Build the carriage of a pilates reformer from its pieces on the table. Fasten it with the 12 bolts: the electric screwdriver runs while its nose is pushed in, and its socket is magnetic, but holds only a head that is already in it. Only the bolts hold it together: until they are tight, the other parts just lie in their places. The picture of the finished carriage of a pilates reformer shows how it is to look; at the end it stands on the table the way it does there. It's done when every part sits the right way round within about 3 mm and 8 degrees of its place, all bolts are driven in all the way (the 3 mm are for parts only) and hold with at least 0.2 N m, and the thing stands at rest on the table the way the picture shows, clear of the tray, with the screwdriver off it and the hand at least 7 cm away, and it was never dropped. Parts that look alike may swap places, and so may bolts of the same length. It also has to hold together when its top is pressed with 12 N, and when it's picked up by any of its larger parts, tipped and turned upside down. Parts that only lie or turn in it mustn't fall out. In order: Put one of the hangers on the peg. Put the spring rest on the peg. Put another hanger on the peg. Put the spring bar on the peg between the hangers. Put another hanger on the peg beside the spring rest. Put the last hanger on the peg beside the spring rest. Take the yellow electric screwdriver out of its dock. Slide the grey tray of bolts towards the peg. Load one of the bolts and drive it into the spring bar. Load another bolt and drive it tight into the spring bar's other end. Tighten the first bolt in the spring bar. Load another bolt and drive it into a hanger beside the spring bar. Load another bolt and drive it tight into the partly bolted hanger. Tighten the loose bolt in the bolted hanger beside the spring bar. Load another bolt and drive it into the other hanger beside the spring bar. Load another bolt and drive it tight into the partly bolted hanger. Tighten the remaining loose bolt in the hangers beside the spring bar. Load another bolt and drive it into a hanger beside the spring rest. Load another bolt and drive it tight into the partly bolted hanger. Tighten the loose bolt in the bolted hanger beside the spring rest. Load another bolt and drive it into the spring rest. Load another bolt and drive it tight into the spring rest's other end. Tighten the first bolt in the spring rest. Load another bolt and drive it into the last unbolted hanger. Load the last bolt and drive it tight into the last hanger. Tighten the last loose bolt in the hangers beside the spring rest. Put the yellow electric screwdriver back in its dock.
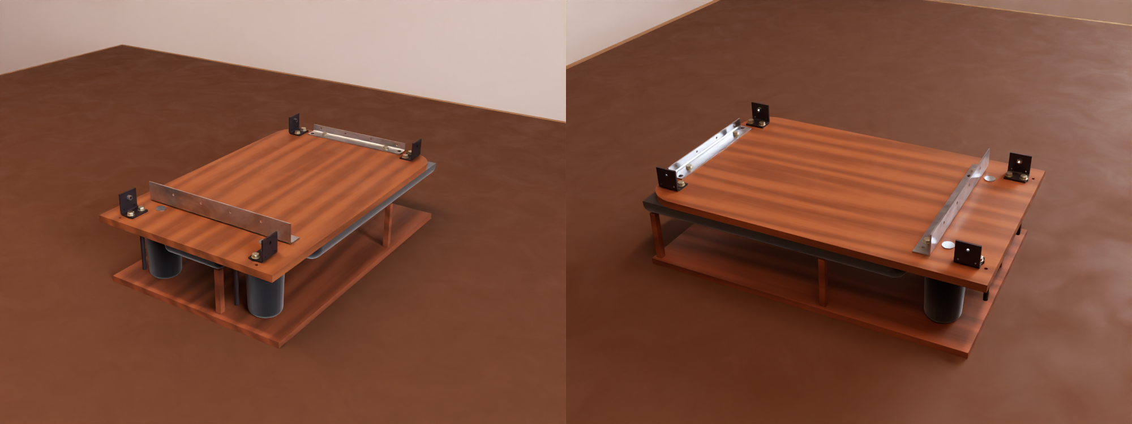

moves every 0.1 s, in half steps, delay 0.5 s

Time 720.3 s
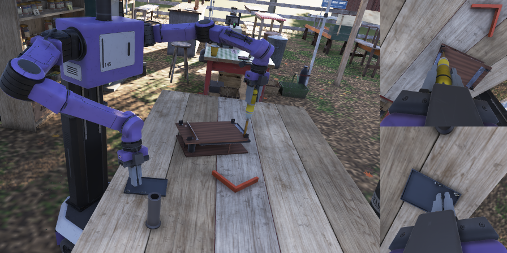C526 R468665457516597480419501441007e392569441 L577609542500600498411499454034e524549606

R498492501534502525500
R500492503534502525500
R500502503527500520500
R500516503521500514500
R500528503
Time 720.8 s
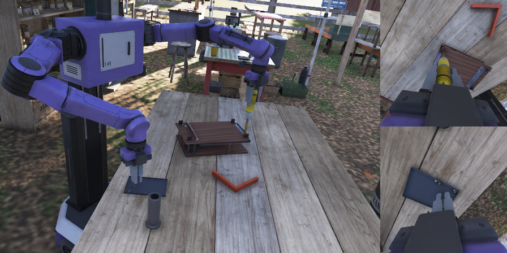C526 R468661457503600496419500441007e394568441 L577609542500600498411499454034e524549606

R500530503
R500522503
hold
R500502500500500500500
hold
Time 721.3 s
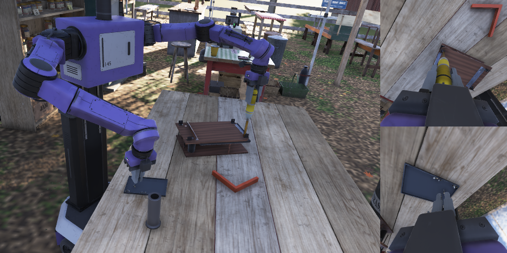C526 R468661458486597519419500442007e401569442 L577609541500600498411499454034e524549606

hold
hold
hold
hold
hold
hold
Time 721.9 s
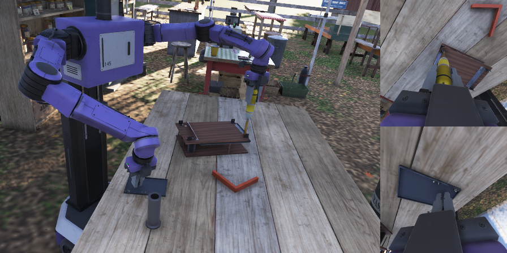C526 R467665458485597521419500442007e403571443 L577609541500600498411499454034e524549606

hold
hold
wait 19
R498500504e494506499
R491502512
R484504522500498500500
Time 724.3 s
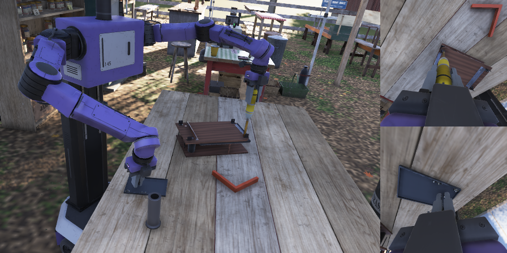C526 R468665458485597521419500442007e403571443 L577609542500600498411499454034e524549606

R477506530500496500500
R475508534500496500500
R478512527
R486512518500498500500
R493510508
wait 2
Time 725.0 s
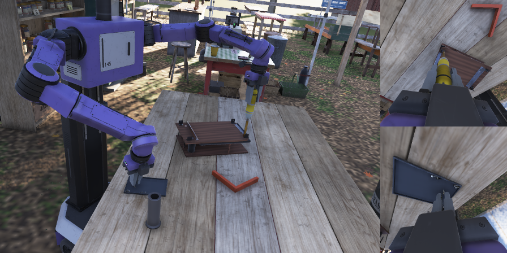C526 R465666462485597521419500441007e401571442 L577609541500600498411499454034e524549606

hold
hold
hold
R498502501
R498506501
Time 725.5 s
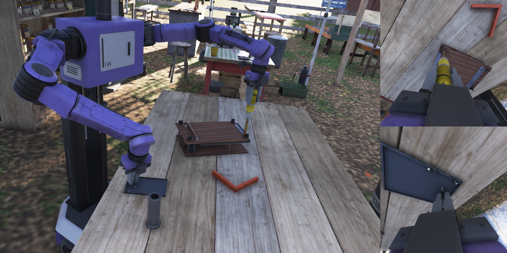C526 R462668465485597520420500440007e400572442 L577609541500600498411499454034e524549606

R498510501
R500510500
R502510499
R502508499
R500500500 L500498500
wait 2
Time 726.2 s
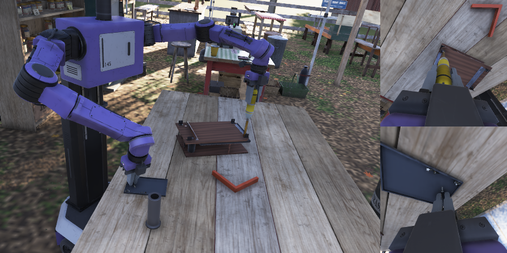C526 R462669465484597520420500440007e400572442 L577609542500600498411499454034e524549606

hold
hold
hold
R500500500500500500497
hold
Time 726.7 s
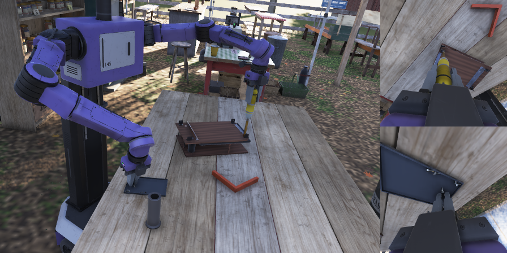C526 R462670465484597520420500440007e400572442 L577609542500600498411499454034e524549606

hold
hold
hold
hold
hold
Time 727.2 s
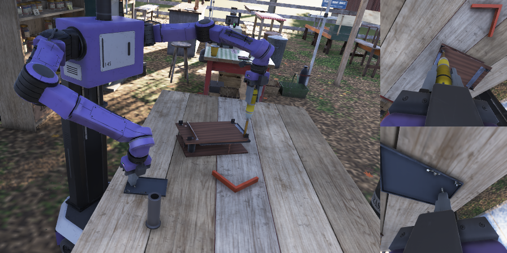C526 R462670465484597520420500440000e400572442 L577609542500600498411499454034e524549606

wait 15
R500500500500500500510
hold
hold
R500494500
R500484500
R509468486
R520454470500500500503
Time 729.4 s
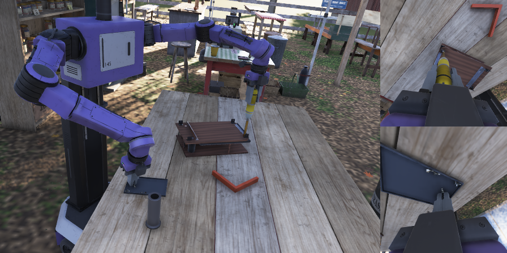C526 R462670465484597520420500440010e400572442 L577609541500600498411499454034e524549606

R529460458
R528480461500500500497
R520506473
R509520486
R502520496
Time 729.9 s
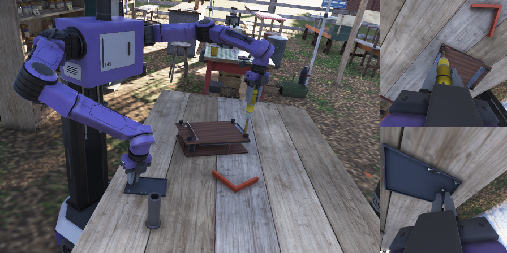C526 R463666464484597520420500440010e400571442 L577609541500600498411499454034e524549606

R500512500
hold
hold
hold
hold
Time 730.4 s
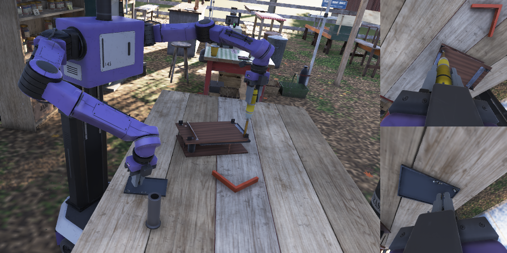C526 R468665457484597521420500440007e403570443 L577609541500600498411499454034e524549606

hold
hold
hold
hold
hold
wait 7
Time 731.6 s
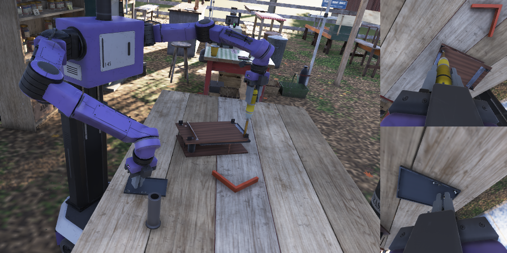C526 R468666457484597520420500440007e404570443 L577609541500600498411499454034e524549606

hold
hold
hold
hold
hold
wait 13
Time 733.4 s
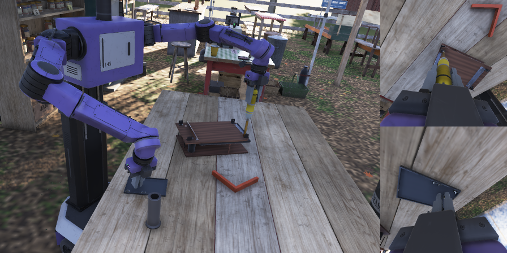C526 R468666457484597520420500440007e404570443 L577609541500600498411499454034e524549606

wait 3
R500498500
R499492498e494502499
R499482498
R499480498494500495500
R503480500486500488500
R501486502477500482500
R501488502470500477500
R498490501466500475500e462490493
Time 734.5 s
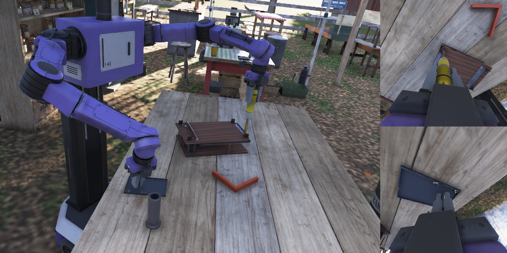C526 R468665457484597520420500440007e404570443 L577609541500600498411499454034e524549606

R500490500466500475500
R498504501472500479500
R500518503481500484500
R498530504490500490500
R500530503
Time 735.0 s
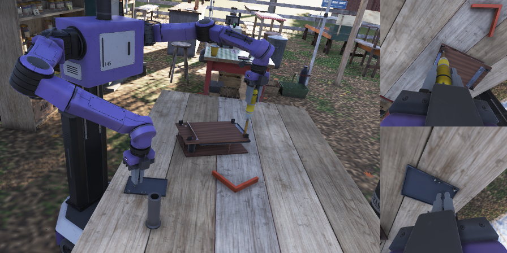C526 R468661457495600506420500440007e398567441 L577609541500600498411499454034e524549606

R498522501
hold
hold
hold
hold
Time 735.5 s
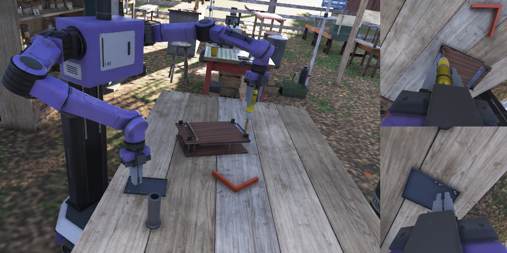C526 R468664457508599489420500440007e394567441 L577609541500600498411499454034e524549606

hold
hold
hold
hold
hold
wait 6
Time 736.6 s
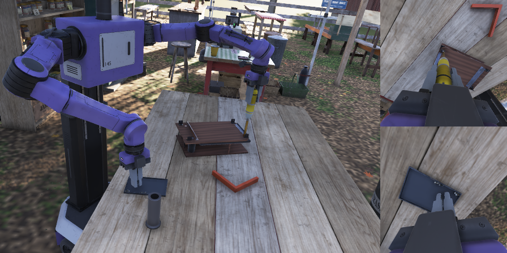C526 R468666457509599489420501440007e394568441 L577609541500600498411499454034e524549606

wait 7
R500502500500502500500
R499508498500506500500
R499514498500510500500
R497516500500512500500
R499514498500510500500
hold
R500502500
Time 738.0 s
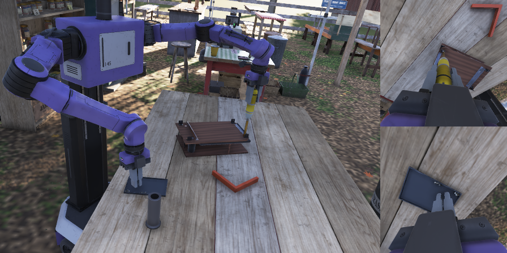C526 R468666457509599489420501440007e395568441 L577609541500600498411499454034e524549606

hold
hold
hold
hold
R500502500
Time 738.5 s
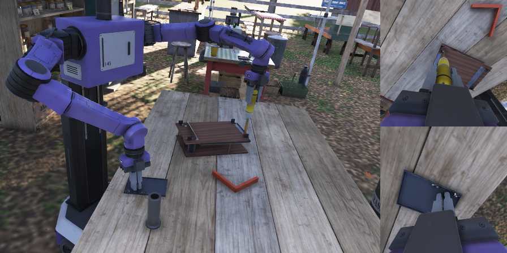C526 R468669457508599489416500446007e396569441 L577609541500600498411499454034e524549606

R499504498
R499508498
R499508498
R500508500
R500500500
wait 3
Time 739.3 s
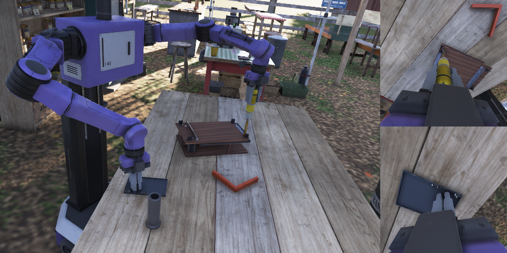C526 R468670457508599489416500446007e396570441 L577609541500600498411499454034e524549606

hold
hold
hold
R500500500500502500497
hold
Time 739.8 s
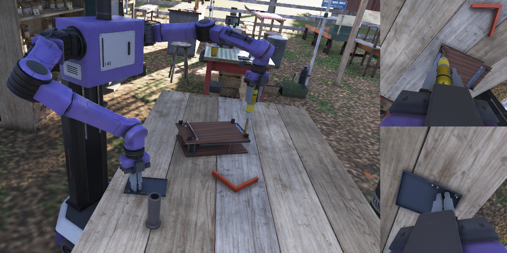C526 R468670457508599489416500446007e396570441 L577609541500600498411499454034e524549606

hold
hold
R500500500500500500497
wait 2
R498500501500500500505
hold
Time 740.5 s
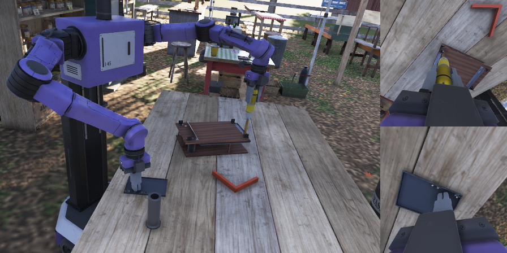C526 R468670457508599489415500447002e397570441 L577609541500600498411499454034e524549606

hold
hold
hold
hold
hold
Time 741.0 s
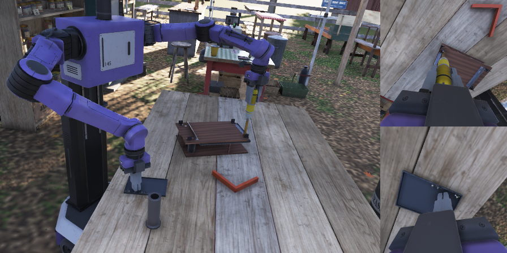C526 R468670457508599489415500447002e397570441 L577609541500600498411499454034e524549606

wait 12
R500496500499500498490
R500486500
R501474502500500500500
R507458512504502502500
R516448528508508501500
R534444555517516500500
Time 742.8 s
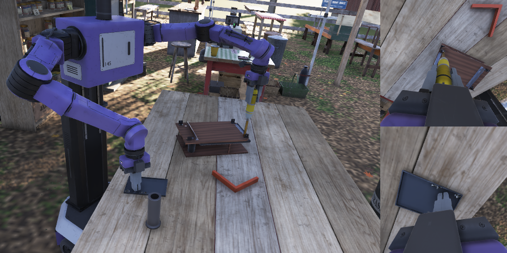C526 R468670457508599489415500447002e397570441 L577609541500600498411499454034e524549606

R550446577523524500500e540488507
R562450593528528501500
R566454598531530502500
R567456600533530500500e559496516
R569456598532530499500
